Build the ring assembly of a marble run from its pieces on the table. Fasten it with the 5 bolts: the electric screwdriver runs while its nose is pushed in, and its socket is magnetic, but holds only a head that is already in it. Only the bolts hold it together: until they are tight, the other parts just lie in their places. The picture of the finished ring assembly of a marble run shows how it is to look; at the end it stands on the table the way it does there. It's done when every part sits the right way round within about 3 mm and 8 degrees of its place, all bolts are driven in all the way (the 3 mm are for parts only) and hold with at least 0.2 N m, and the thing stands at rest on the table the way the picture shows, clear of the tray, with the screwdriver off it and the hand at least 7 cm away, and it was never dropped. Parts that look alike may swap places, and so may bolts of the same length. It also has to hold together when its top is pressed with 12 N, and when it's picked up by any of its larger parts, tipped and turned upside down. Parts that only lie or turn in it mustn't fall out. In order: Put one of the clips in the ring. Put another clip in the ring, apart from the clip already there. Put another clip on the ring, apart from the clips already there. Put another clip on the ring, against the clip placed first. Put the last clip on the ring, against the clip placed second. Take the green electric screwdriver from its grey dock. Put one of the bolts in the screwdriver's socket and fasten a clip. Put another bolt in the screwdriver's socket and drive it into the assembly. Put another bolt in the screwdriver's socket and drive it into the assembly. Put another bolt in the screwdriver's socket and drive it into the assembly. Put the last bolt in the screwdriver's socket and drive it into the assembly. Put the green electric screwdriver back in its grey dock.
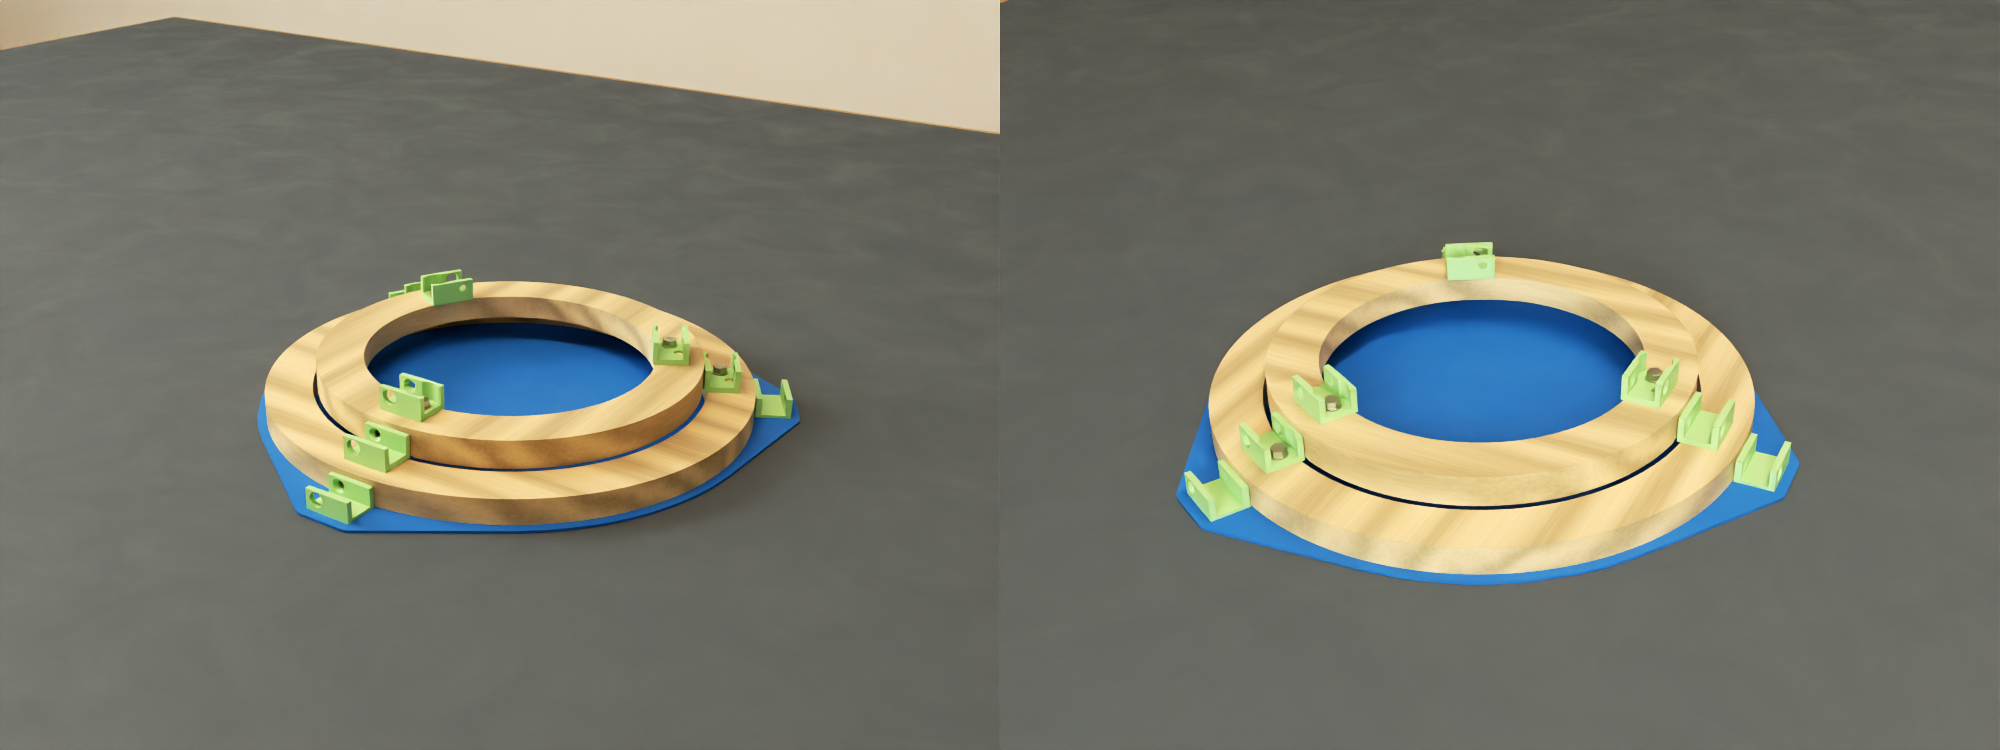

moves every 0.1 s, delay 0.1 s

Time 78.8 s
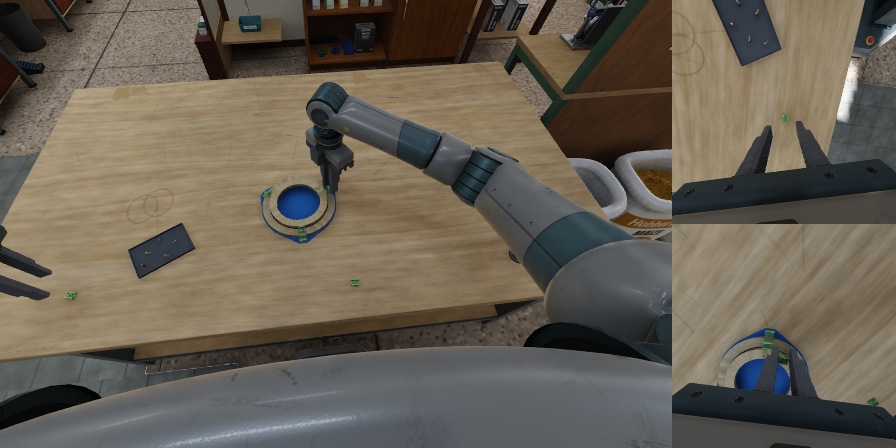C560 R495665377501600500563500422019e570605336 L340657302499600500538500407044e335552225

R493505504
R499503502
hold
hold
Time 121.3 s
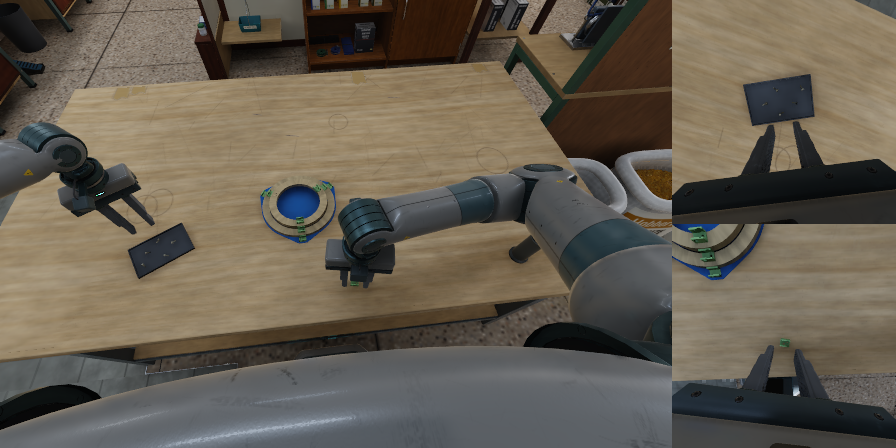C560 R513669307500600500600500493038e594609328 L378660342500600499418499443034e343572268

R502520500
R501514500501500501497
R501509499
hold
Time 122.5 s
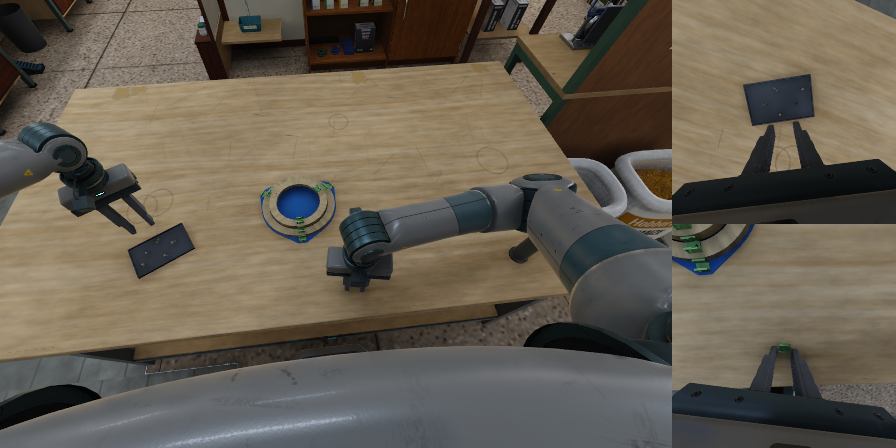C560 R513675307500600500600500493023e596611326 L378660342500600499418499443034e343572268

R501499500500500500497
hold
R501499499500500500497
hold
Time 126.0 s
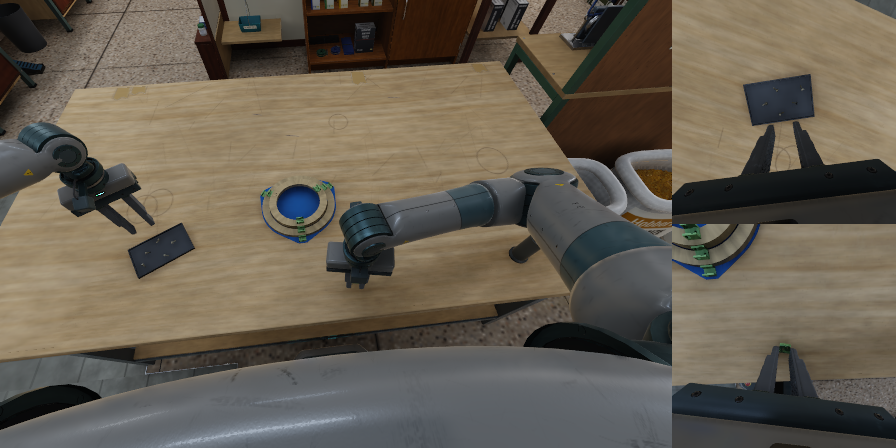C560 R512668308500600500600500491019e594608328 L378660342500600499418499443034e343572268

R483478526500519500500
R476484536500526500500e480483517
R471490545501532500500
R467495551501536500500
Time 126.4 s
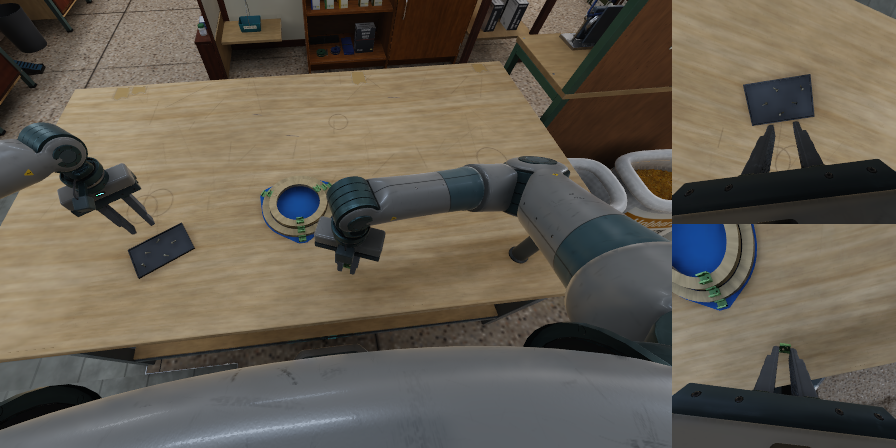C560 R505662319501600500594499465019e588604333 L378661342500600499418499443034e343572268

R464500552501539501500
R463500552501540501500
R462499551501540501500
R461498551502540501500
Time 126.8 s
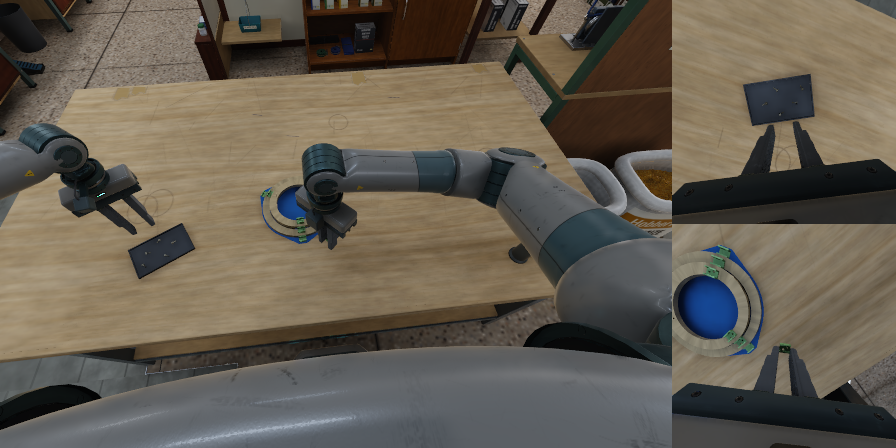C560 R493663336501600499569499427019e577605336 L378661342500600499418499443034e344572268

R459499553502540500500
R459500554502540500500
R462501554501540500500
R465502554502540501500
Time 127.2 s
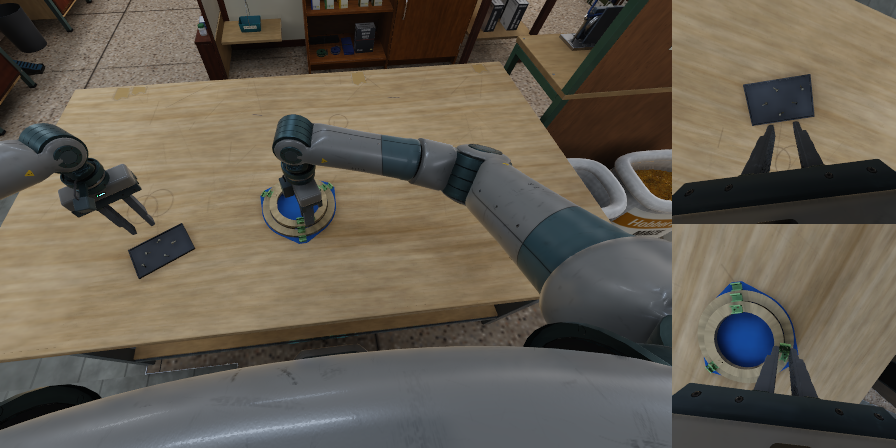C560 R478663356501600499524499403019e562604337 L378661342500600499418499443034e344572267

R466501554502540501500
R468502552502538501500
R470504548502535500500
R474507539502529500500
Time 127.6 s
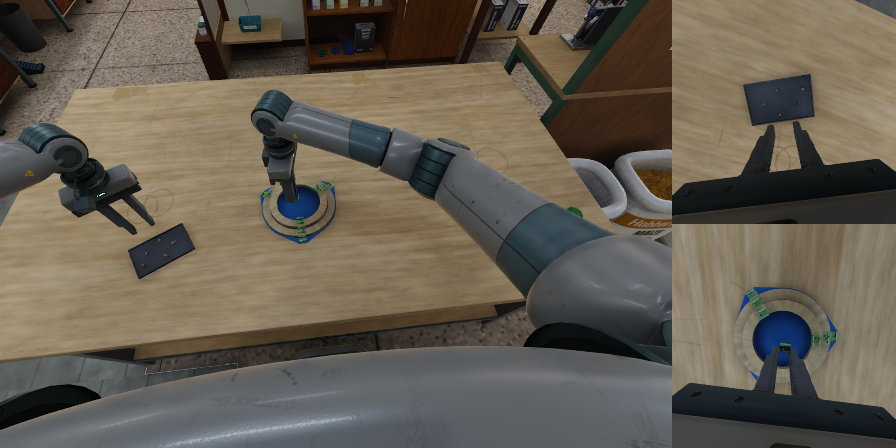C560 R468664371500600499486499401019e546601338 L378661342500600499418499443034e344572267

R480508530502522500500
R486507521502515501500
R493505512
R497503506501504500500
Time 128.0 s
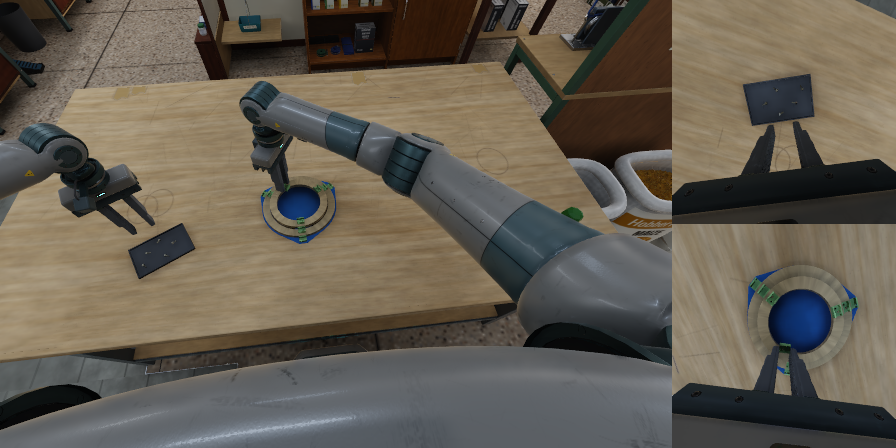C560 R463666380500600499465500406019e537598337 L378661342500600499418499443034e344572267

hold
R501500500
hold
hold
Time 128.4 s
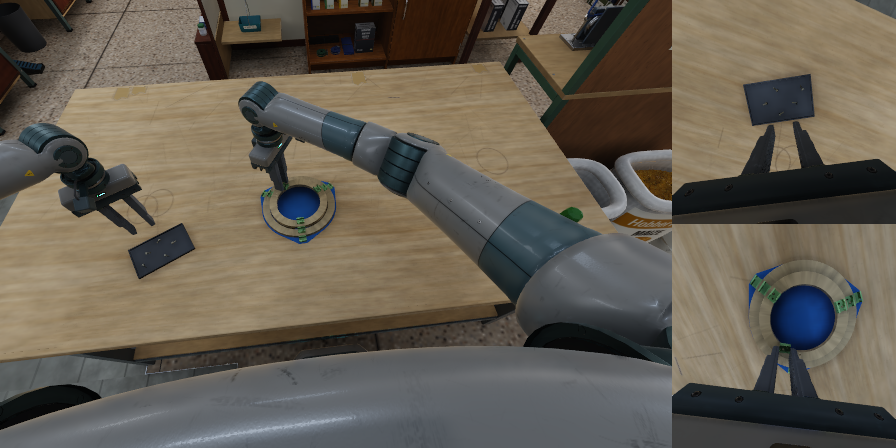C560 R462667380501600500464500407019e536598337 L378661342500600499418499443034e344572267

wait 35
R499499497
R495500493
R490500489
R487501486
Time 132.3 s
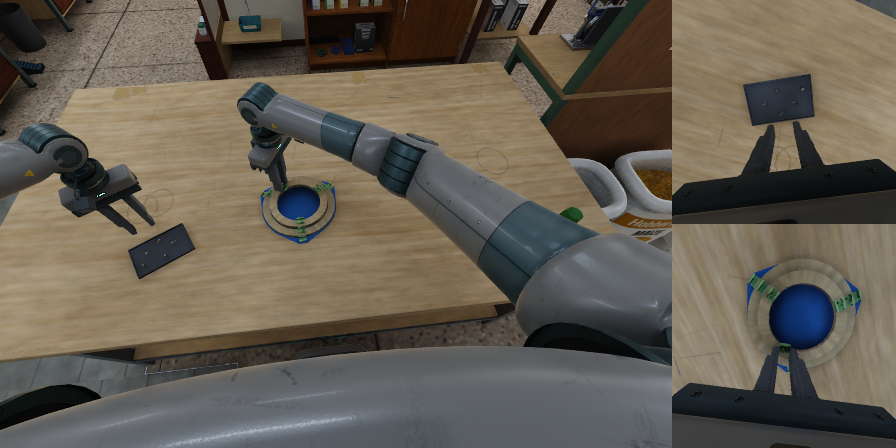C560 R460667378501600500464500407019e535598337 L378661342500600499418499443034e344572267

R487500487
R490501490
R494501493
hold
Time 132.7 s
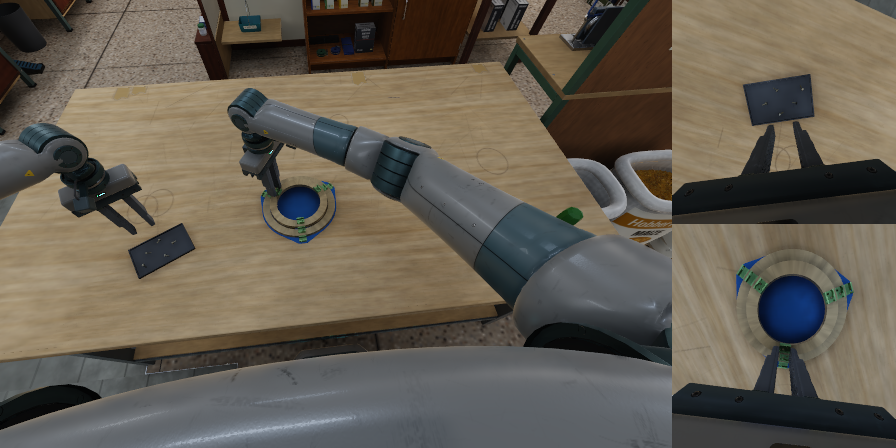C560 R457668375501600500464500407019e532599335 L378661342500600499418499443034e344572267

R500501498
R501501499
hold
R501500499
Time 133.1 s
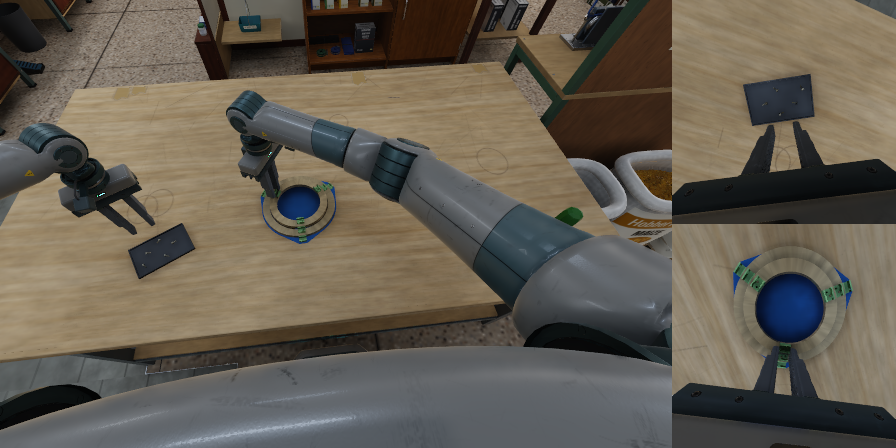C560 R456669375501600500464500407019e532599335 L378661342500600499418499443034e344572267

R500500499
R500500498
R501501498
hold
R502501499500500501500
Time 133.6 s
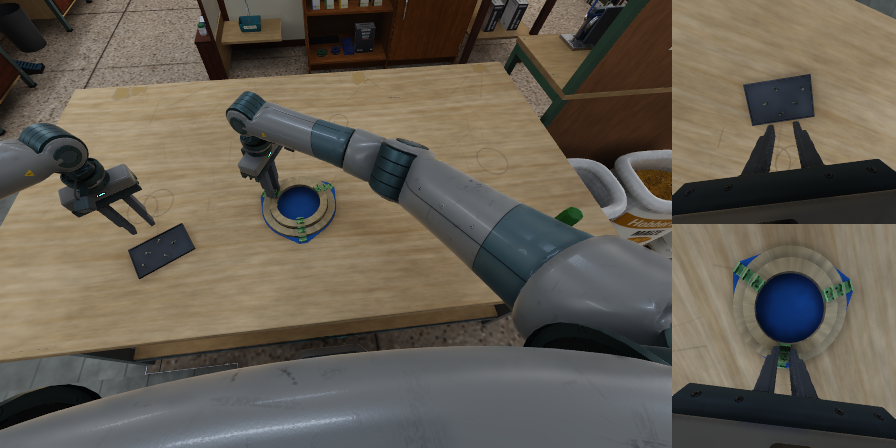C560 R456669375501600500464500407019e531599335 L378661342500600499418499443034e344572267

R501501499
R500502500
hold
R500501499
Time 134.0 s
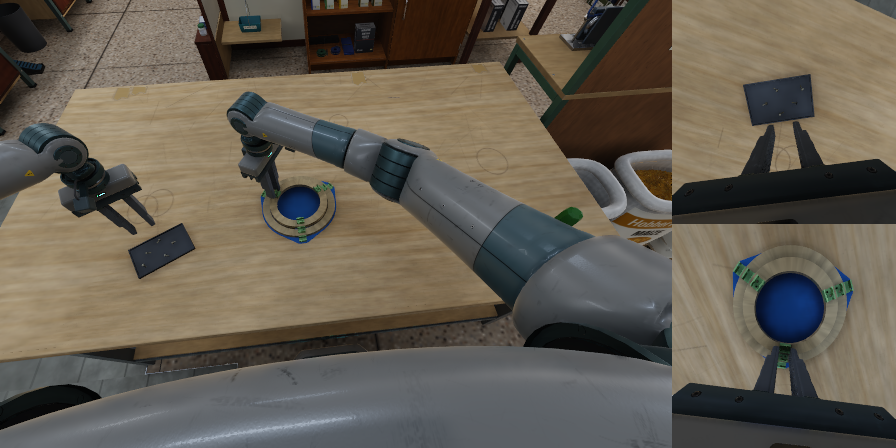C560 R456669375501600500464500407019e531599335 L378661342500600499418499443034e344572268

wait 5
R500501499
hold
hold
hold
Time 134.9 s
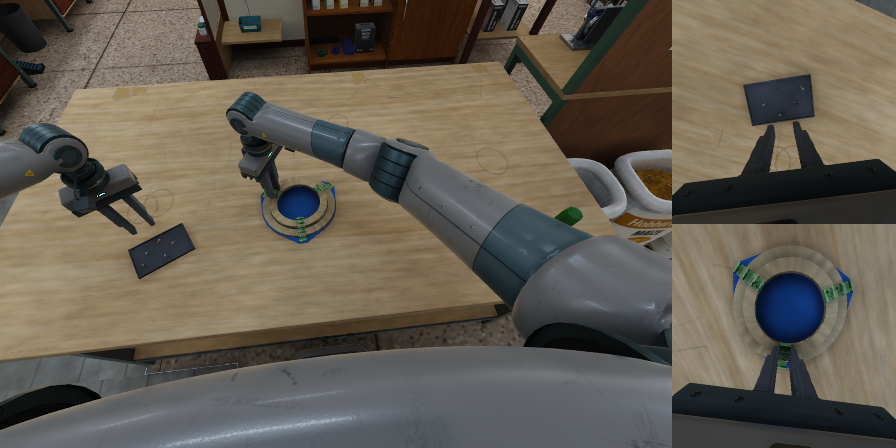C560 R456669375501600500464500407019e531599335 L378661342500600499418499443034e344572268

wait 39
R500500499500500501515
R500501499500500501509
R501500499
hold
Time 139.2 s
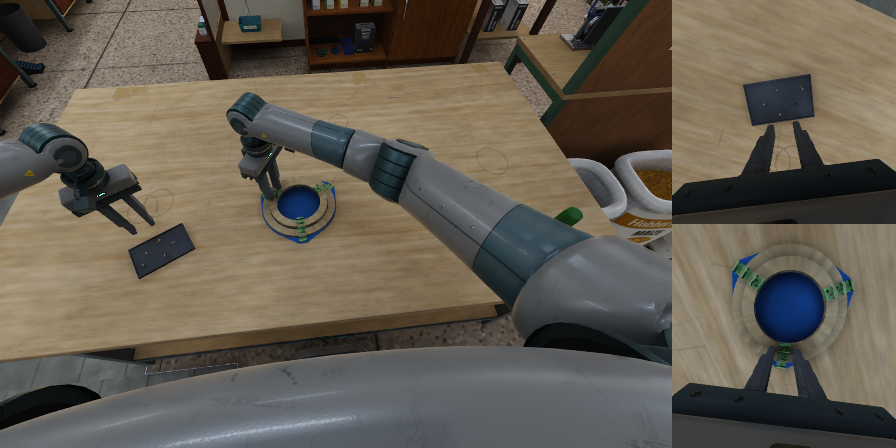C560 R456670375500600500464500407028e532600335 L378661342500600499418499443034e344572267

R502498499
R501497499
R501494499
R502489499
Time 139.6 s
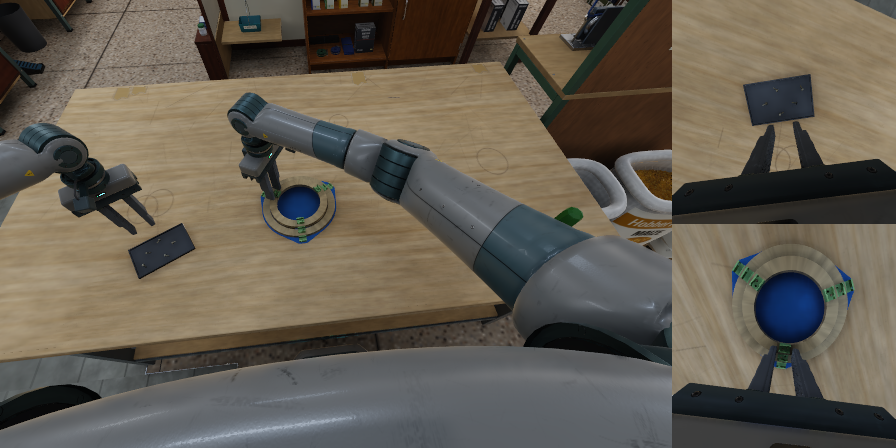C560 R456669375500600500464500407028e532600335 L378661342500600499418499443034e344572267

R506484498500499500532e503498502
R512479496500498500500
R521476493500495500500
R532475490500493500500
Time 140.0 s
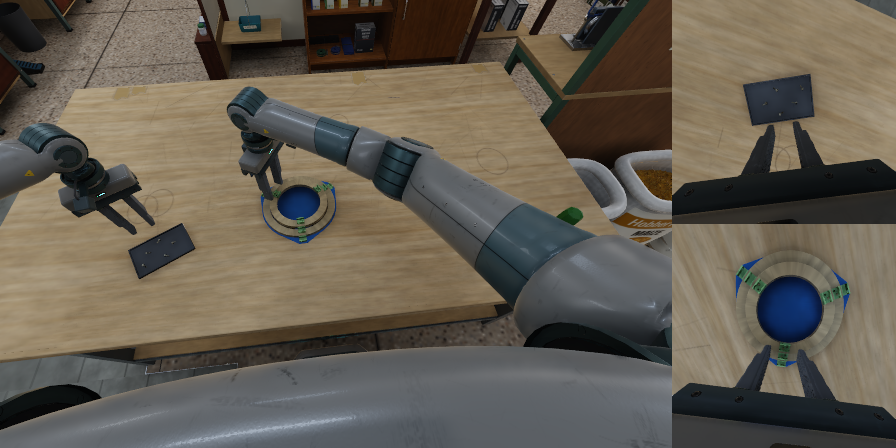C560 R458664374500600500465500406060e536599337 L378661342500600499418499443034e344572267

R543474487500491500500
R552473484500489500500
R559472482499487500500e563488513
R563473480499486500500e569475515
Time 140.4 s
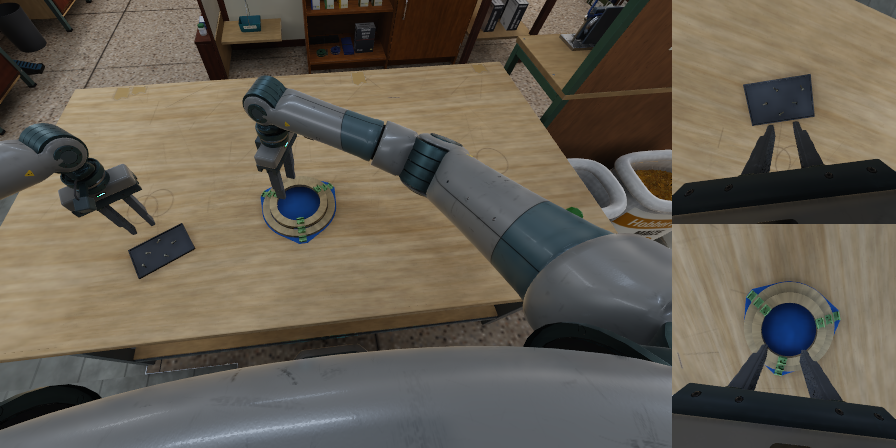C560 R474655370499600501477501403060e554599340 L378661342500600499418499443034e344572267

R565474480499486499500
R565476480499486499500e566475506
R564477480498486499500e565471503
R564477481498486500500
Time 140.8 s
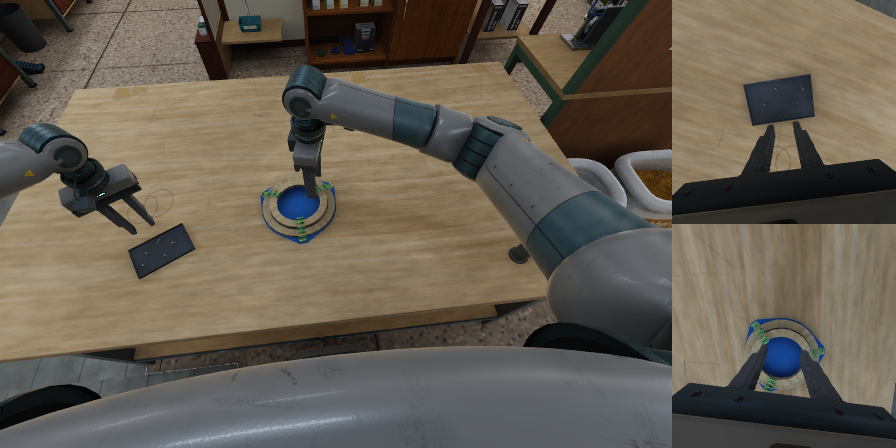C560 R495647364500600502493502400060e577591343 L378661342500600499418499443034e344572267

R565477482498487500500
R565477482498487500500
R564476483499487499500
R563476482499486499500
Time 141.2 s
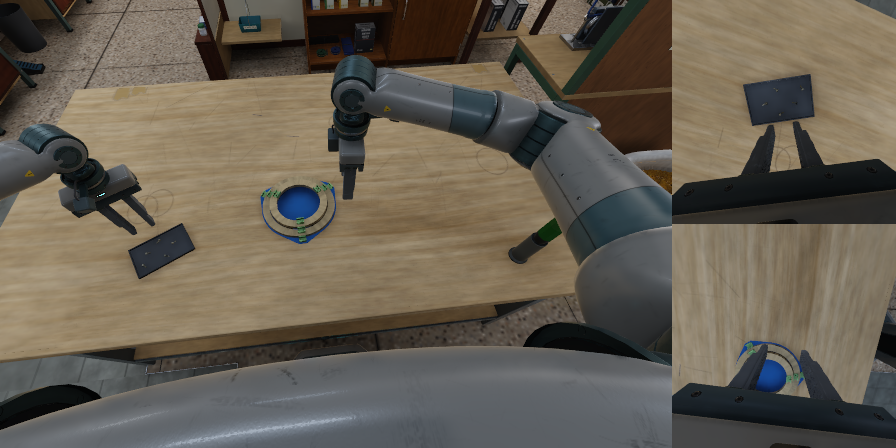C560 R513640359499600501507501400060e598584339 L378661342500600499418499443034e343572267

R562475482499486500500
R561474480499486500500
R562474480499486500500
R564475480499486499500
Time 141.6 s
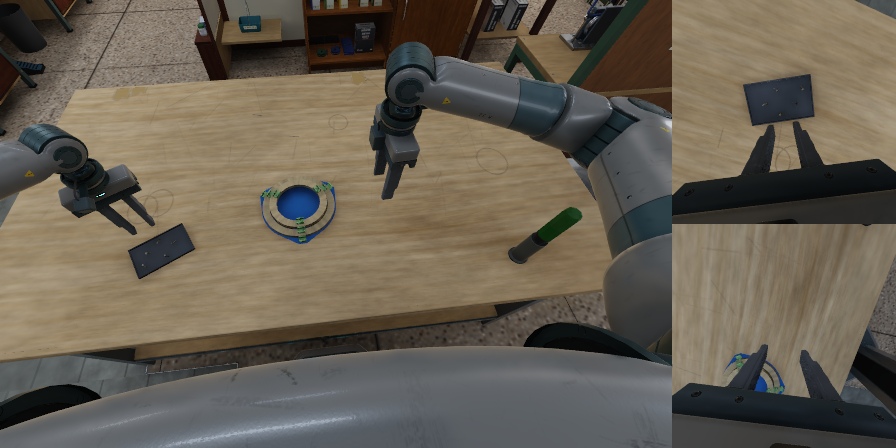C560 R533632354499600501523501403060e618577332 L378661342500600499418499443034e343572267

R565476480499486499500
R565475482499486500500
R564475483499486500500
R564475483499487500500
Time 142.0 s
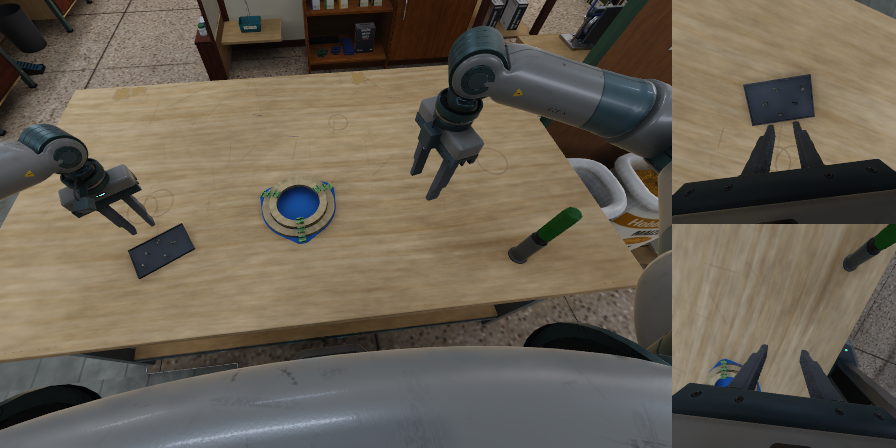C560 R557623347499600500540501408060e636569318 L378661342500600499418499443034e343572267

R564476482499488500500
R565478481500489500500
R566481480500490499500
R566485480500492499500
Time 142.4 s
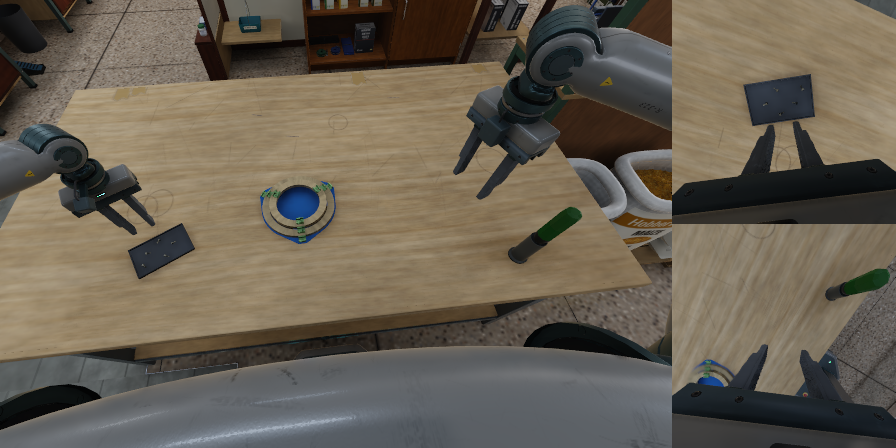C560 R578616341499600500552501415060e652562300 L378661342500600499418499443034e343572268

R565489480
R563494481
R562497481
R563500481
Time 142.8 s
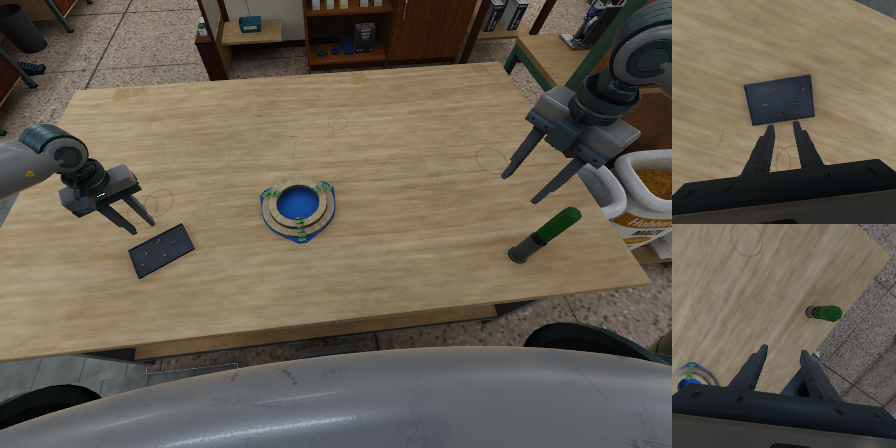C560 R599613336499600500555501417060e662554278 L378661342500600499418499443034e343572268

R559500483
R551500485
R539500489
R528500492
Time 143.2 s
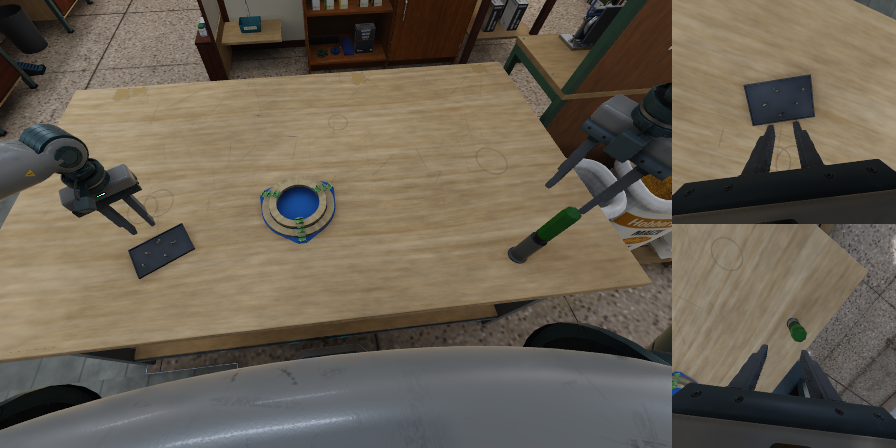C560 R615614331499600500555500417060e666547261 L378661342500600499418499443034e343572268

R517500495
hold
hold
R501499499
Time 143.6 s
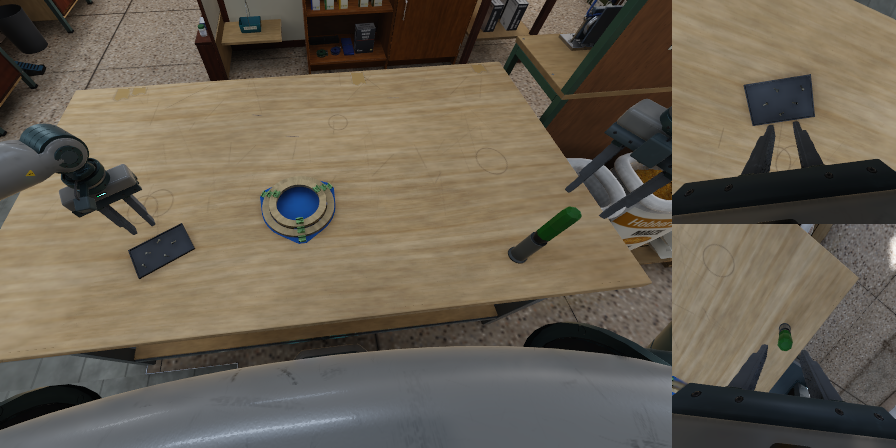C560 R621614330500600500555500417060e667545258 L378661342500600499418499443034e343572268

hold
hold
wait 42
R500500499500500500503 L500499499501500500479
R500502499 L501500499501502500500
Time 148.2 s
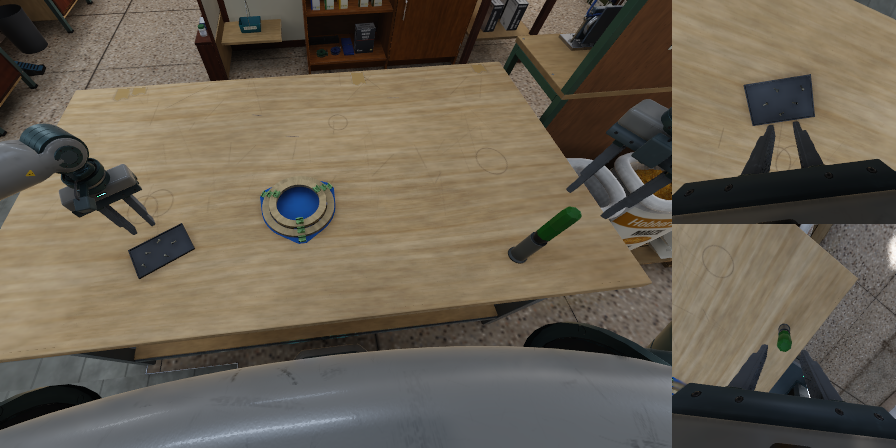C560 R621614330500600500555500417063e667545258 L378661342500600499418499443013e343572268

R500505499500501500495 L503501498500506500500
R500513499500502500500 L507504498500514500500
R501522499500503500500 L511506497500523500500
R501534499500504500500 L515510497500533500500
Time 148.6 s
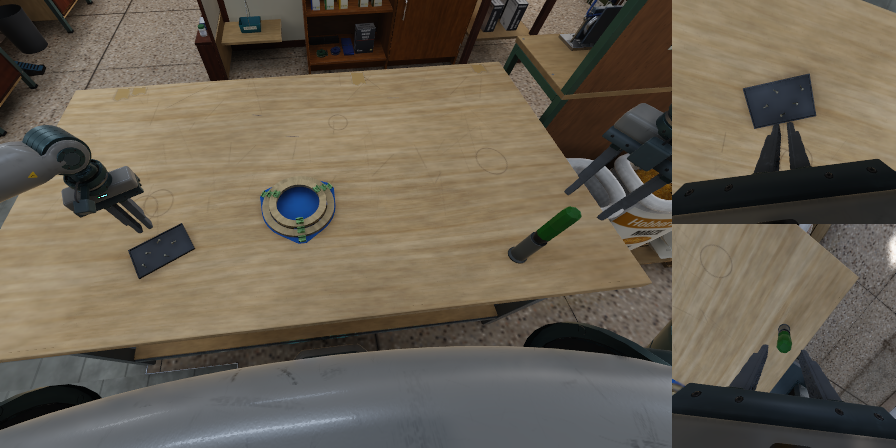C560 R621618330500600500554500416058e667546258 L380662342500600499411499454013e343573268

R501543498 L518513498501540500500
R500549498501502500500 L521515498501544499500
R499552498501501500490 L523515498500545499500
R499549498 L522514497500543500500e506505513
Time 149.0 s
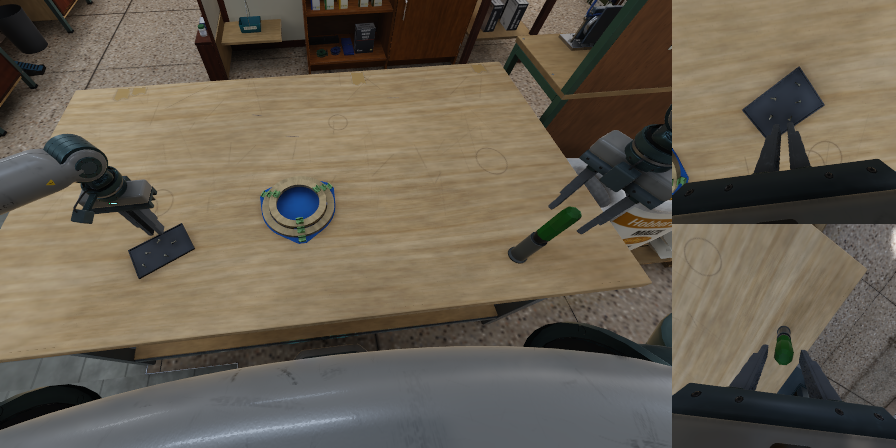C560 R622633330500600500551500414048e667548260 L386667341500600500400500500013e345575271

R499543498 L519512498500538500500
R499534499 L514509498501529500500
R499525499 L510505498500520500500
R499517499 L505503498500512500500
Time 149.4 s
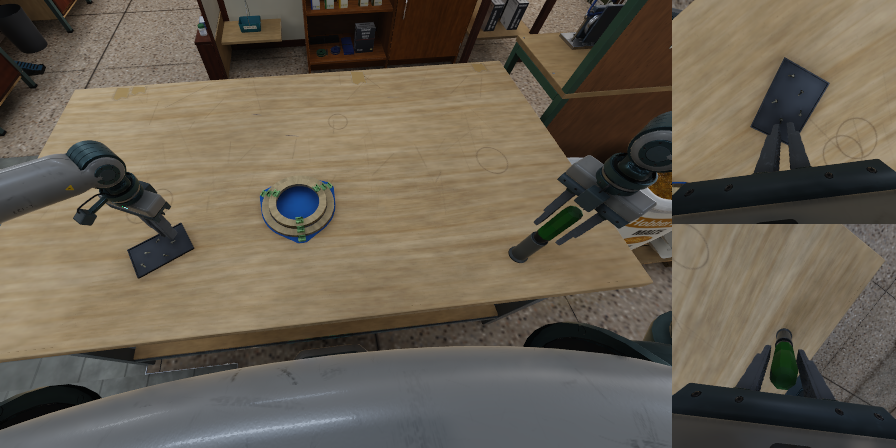C560 R621645330500600500551500414048e666550262 L391670341500600500407500536013e346576274

R499511499500500500496
R499506498 L500500499
R499503499500500500460
R500500499501500500460
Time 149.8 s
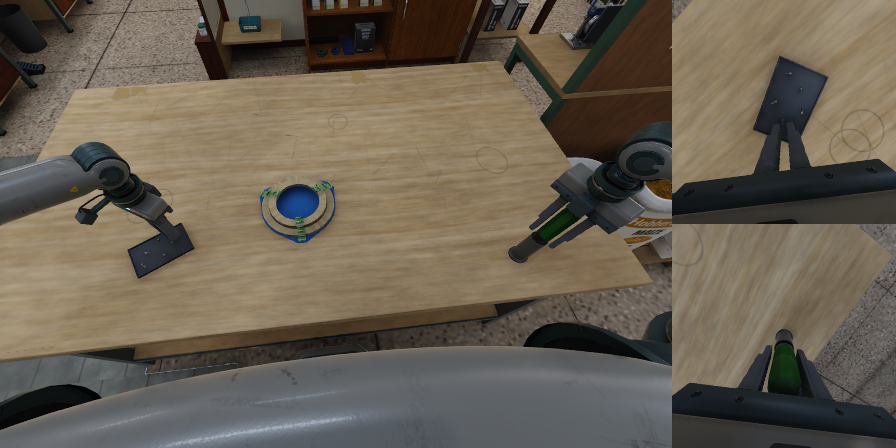C560 R621648330500600500551500414033e666551263 L392670341500600500409500541013e346576274

R500500499501500500490
R500500499500500500490
R500500499500500500490
hold
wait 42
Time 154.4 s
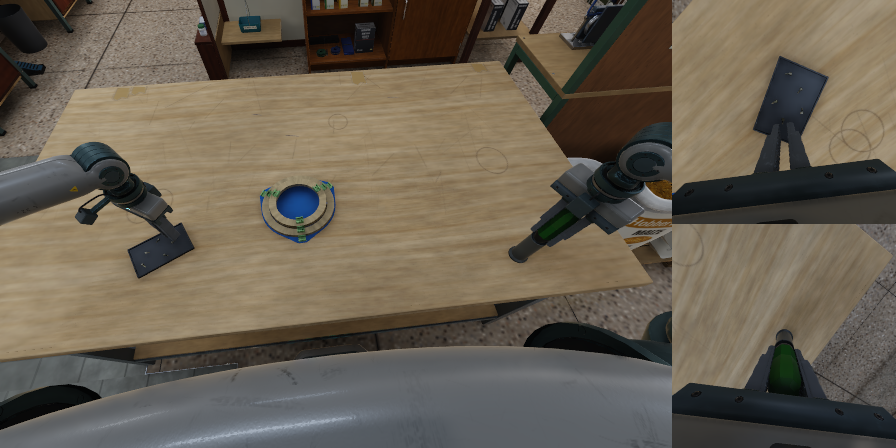C560 R621648330500600500551501414034e666551263 L392670341500600500409500541013e347576275

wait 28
L500500499501500500503
L500502500501499500500
L500504500500499500496
L501506499500499500500
L501507499500499500500
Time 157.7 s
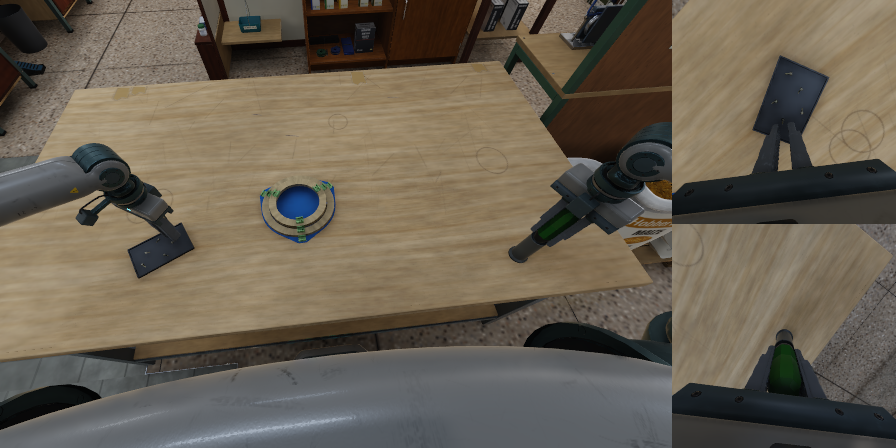C560 R621648330500600500551501414034e666551263 L392671341500600500408500540011e347576275

L501506499
L501505499
L501504499
L500504499
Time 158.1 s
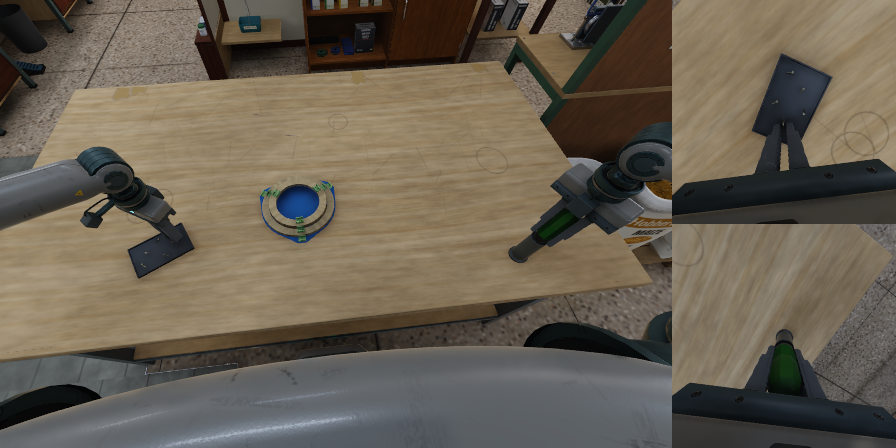C560 R621648330500600500551501414034e666551263 L392673341500600500408500540011e347577275

L500504499
L500503499
L500504499
L500503500
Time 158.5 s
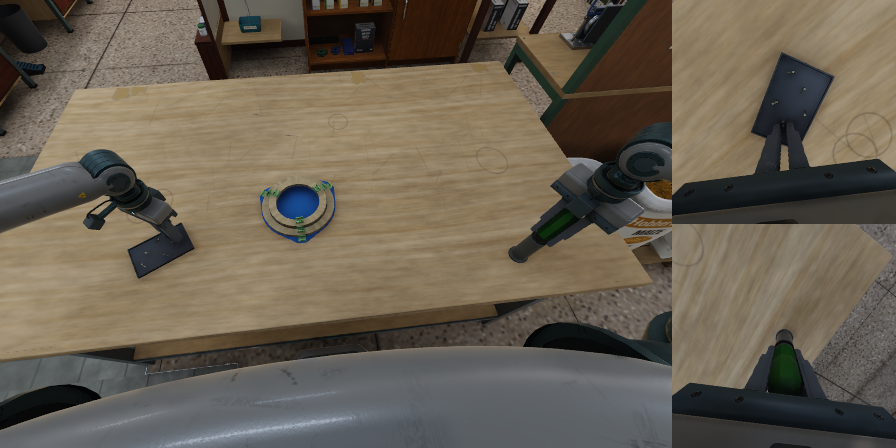C560 R621648330500600500551501414034e666551263 L392675341500600500408500540011e347578275

L500503500
hold
R500499499 L500499499
hold
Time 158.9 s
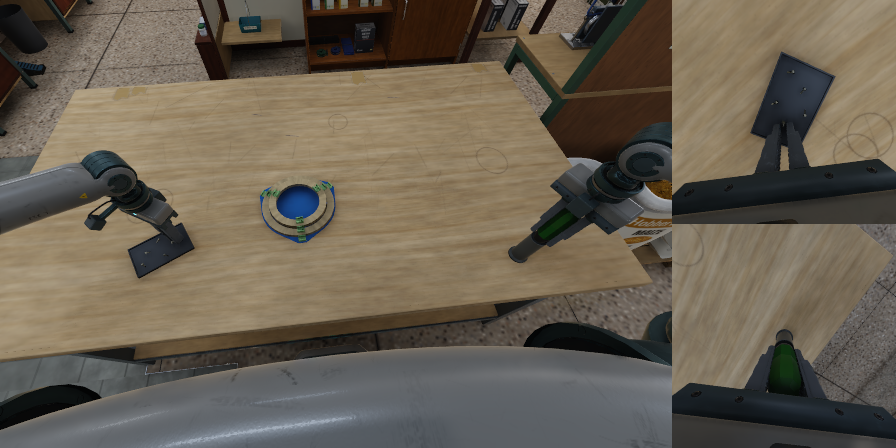C560 R621649330500600500551501414034e666551264 L392675341500600500408500540011e347578275

hold
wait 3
L500500499500500500503
L500500500
L500500500500500500496
